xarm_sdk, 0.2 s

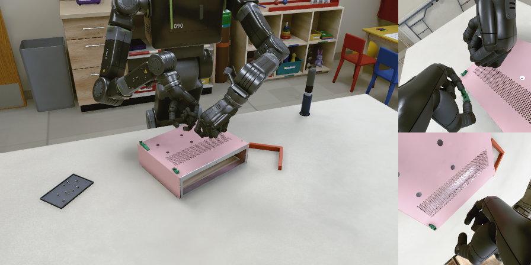R 452 -143 208, 74 -29 -60, -13 83 -55, 8, tips 18 30 107, 18 63 108, 7 44 74, -10 40 66, -21 39 60. L 503 -59 199, -15 4 -99, -7 100 5, 12, tips 18 -28 106, 18 -65 107, 6 -45 64, -10 -42 57, -22 -42 52. Base. Camera 1394 -395 792, -81 27 -52, 31 95 0
right.set_servo_cartesian([451.8, -143.1, 208.4, -137.8, 35.3, -143.6])
right.set_gripper_position(74)
right.move_thumb(17.6, 30.1, 106.8)
right.move_index(17.8, 63.4, 107.8)
right.move_middle(6.6, 43.6, 73.6)
right.move_ring(-9.9, 40.0, 66.2)
right.move_little(-21.4, 39.3, 59.8)
left.set_servo_cartesian([502.8, -58.6, 198.9, 177.0, -8.6, -175.8])
left.set_gripper_position(110)
left.move_thumb(18.4, -27.6, 106.4)
left.move_index(17.6, -65.3, 107.5)
left.move_middle(6.1, -44.8, 64.3)
left.move_ring(-10.0, -41.9, 57.4)
left.move_little(-21.6, -41.5, 52.2)
base.move(0.0, 0.0, 0.0)

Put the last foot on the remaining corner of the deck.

right.set_servo_cartesian([449.3, -154.3, 208.1, -145.7, 34.9, -156.2])
right.set_gripper_position(73)
right.move_thumb(17.7, 29.7, 106.5)
right.move_index(17.8, 62.9, 107.8)
right.move_middle(6.6, 43.9, 73.1)
right.move_ring(-10.0, 40.2, 66.1)
right.move_little(-21.2, 39.3, 59.9)
left.set_servo_cartesian([492.7, -43.0, 192.7, 178.2, -8.0, -184.0])
left.set_gripper_position(0)
left.move_thumb(18.1, -29.5, 105.0)
left.move_index(18.4, -61.3, 106.0)
left.move_ring(-10.4, -41.4, 57.7)
left.move_little(-21.0, -41.2, 52.3)
